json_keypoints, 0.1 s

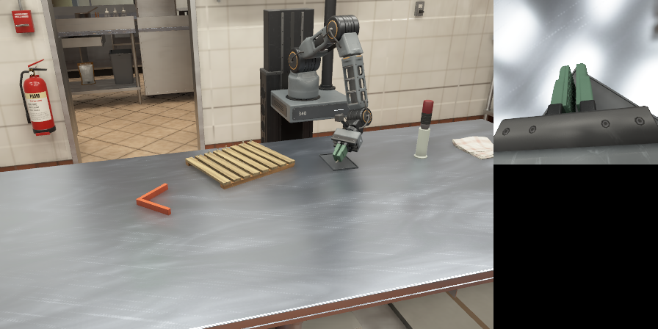R 566 -58 46, 51 -66 -55, -79 -61 0, 6. Base. Camera 1879 -716 638, -89 22 -40, 25 97 -2
{"arm": {"points": [504.3, 20.9, 112.5, 575.8, -50.4, 46.4, 555.2, -66.4, 46.5]}, "base": [0.0, 0.0, 0.000]}

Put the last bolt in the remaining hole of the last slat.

{"arm": {"points": [511.4, 0.3, 141.2, 571.6, -75.8, 69.9, 554.6, -86.6, 69.9]}}
